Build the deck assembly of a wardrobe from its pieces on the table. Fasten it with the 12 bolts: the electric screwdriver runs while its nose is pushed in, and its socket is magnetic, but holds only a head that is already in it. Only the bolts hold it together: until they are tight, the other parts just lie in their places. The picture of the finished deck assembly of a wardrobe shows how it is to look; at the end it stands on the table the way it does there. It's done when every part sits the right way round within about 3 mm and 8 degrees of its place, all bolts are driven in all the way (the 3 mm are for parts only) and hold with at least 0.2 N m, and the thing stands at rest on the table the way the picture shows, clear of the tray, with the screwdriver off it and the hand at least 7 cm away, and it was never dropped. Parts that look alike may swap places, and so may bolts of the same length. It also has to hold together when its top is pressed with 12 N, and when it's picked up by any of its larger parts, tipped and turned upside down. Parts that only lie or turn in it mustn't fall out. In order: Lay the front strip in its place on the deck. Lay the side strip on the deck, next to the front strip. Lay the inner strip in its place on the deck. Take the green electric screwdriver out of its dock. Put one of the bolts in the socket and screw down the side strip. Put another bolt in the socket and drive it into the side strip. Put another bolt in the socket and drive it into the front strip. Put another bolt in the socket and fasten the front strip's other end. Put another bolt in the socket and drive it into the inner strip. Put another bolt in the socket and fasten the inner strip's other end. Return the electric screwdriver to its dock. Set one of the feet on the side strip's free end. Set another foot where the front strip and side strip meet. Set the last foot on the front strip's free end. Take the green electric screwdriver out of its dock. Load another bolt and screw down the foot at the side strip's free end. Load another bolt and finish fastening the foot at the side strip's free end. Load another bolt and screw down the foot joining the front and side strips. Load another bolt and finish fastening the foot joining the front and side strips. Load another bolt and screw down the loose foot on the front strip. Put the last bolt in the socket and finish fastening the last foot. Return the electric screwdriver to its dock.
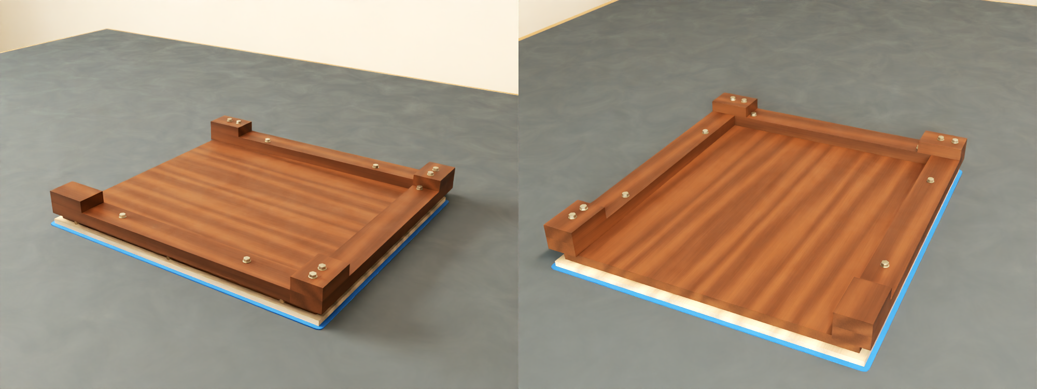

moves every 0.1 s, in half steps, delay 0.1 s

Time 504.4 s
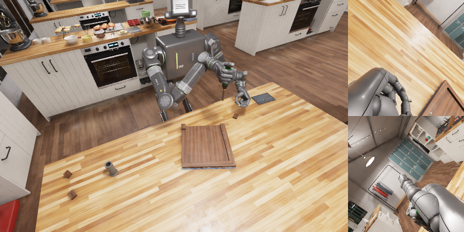C543 R567601417590499457457497410000t566595580i522542573m505541573r489538572l471543575e480652433 L587683454434536434425467557000t518459606i519446607m507455563r490457556l478458551e591685573

L435482444468522512500
L433482445467522514500
L435482446467522514500
L436482442468524512500
L437482440468524512500
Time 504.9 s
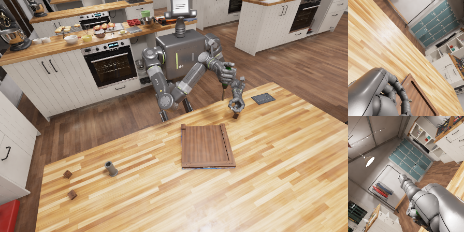C543 R567601417590499457457497410000t566595580i522542573m505541573r489538572l471543575e480652433 L572678440420510441441477577000t518459606i519446607m507455563r490457556l478458551e591688563

L440482439468522512500
L440484444470520513500
L442486449473518512500
L449488459476516509500
L460490468482512505500
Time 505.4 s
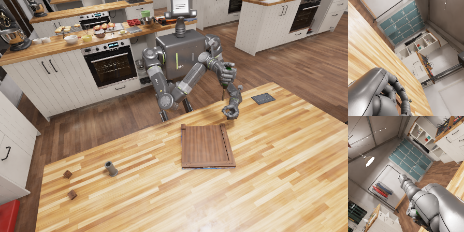C543 R567601417590499457457497410000t566595580i522542573m505541573r489538572l471543575e480652433 L557674427410489457457493590000t518459606i519446607m507455563r490457556l478458551e586691546

L472490479488510503500
L483494488493506501500
hold
hold
hold
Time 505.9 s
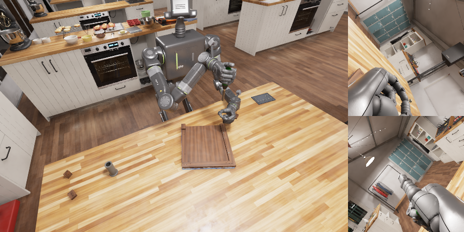C543 R567601417590499457457497410000t566595580i522542573m505541573r489538572l471543575e480652433 L551672422408482465464501593000t518459606i519446607m507455563r490457556l478458551e578694538

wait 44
R499498502 L497496501
R499510502499500502500 L497494501499504502500
R500530500 L496492500499508502500
R498558499 L496496498500518500500
R498580499e462544511 L496498498501526498500
